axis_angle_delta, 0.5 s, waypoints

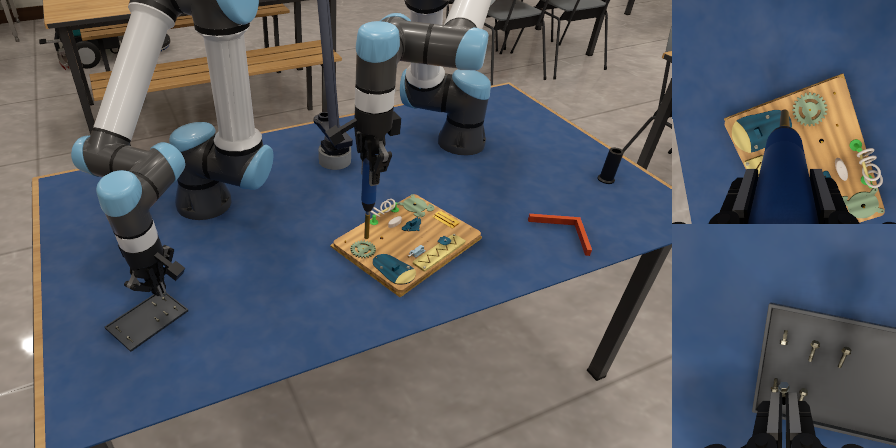R 406 -591 66, -10 7 -99, 59 -80 -12, 2. L 472 -122 284, 0 0 -100, -100 3 0, 32. Camera 1337 -579 925, -71 31 -63, 40 92 1

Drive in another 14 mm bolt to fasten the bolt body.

right position: 0.1 7.7 0.9; rotation: 0.75 -0.29 0.60 22.2; gripper: 0.0
left position: -8.6 -7.0 2.7; rotation: -0.07 1.00 -0.07 0.2; gripper: 0.0
